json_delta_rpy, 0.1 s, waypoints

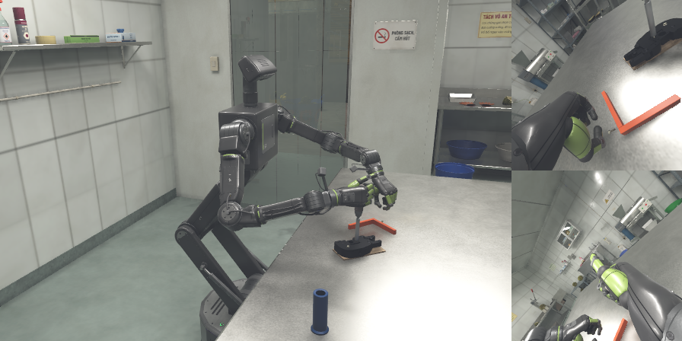R 538 -191 239, 27 96 2, 96 -27 6, 0, tips 66 95 80, 22 45 75, 5 44 74, -11 42 73, -29 45 74. L 584 28 60, 3 -2 -100, -73 68 -4, 4, tips 17 -34 106, 18 -61 108, 6 -44 74, -10 -40 66, -22 -39 60. Base. Camera 695 -1679 749, -35 89 -30, 93 36 -2

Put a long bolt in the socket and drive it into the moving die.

{"right": {"position": {"x": 0.4, "y": -0.3, "z": -3.8}, "rotation": {"roll": 0.6, "pitch": 0.9, "yaw": 0.0}, "thumb": {"thumb_x": -1.2, "thumb_y": 1.2, "thumb_z": -0.2}, "index": {"index_x": 0.0, "index_y": -0.4, "index_z": -3.4}, "middle": {"middle_x": 0.0, "middle_y": 1.4, "middle_z": -2.3}, "ring": {"ring_x": -0.2, "ring_y": 1.4, "ring_z": -2.3}, "little": {"little_x": -0.1, "little_y": -0.3, "little_z": -1.6}}, "left": {"position": {"x": 0.7, "y": -0.5, "z": 0.2}, "rotation": {"roll": 0.2, "pitch": -0.3, "yaw": -0.4}, "thumb": {"thumb_x": 0.5, "thumb_y": 0.2, "thumb_z": 0.4}, "index": {"index_x": -0.1, "index_y": 0.1, "index_z": -0.1}, "middle": {"middle_x": -0.1, "middle_y": -0.1, "middle_z": 0.2}, "ring": {"ring_x": 0.0, "ring_y": 0.0, "ring_z": -0.3}, "little": {"little_x": 0.1, "little_y": 0.0, "little_z": 0.0}}, "base": {"forward": 0.0, "left": -0.3, "turn_left": 0.0}}
